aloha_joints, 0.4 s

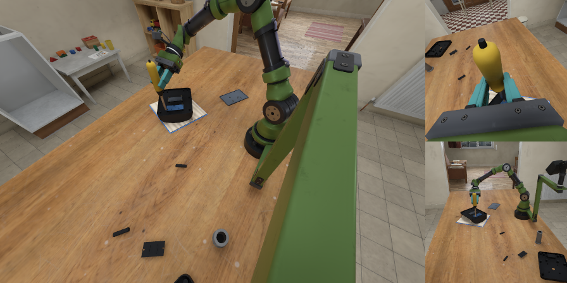R joints 21 31 13 91 27 89 36, 465 87 212, 7 84 -53, 100 -8 0, 33. Camera 16 436 537, 29 -51 -81, -87 -49 0
[0.373, 0.547, 0.222, 1.589, 0.469, 1.561, 0.621, 0.36]

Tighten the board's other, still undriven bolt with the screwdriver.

[0.402, 0.576, 0.229, 1.572, 0.468, 1.601, 0.585, 0.25]
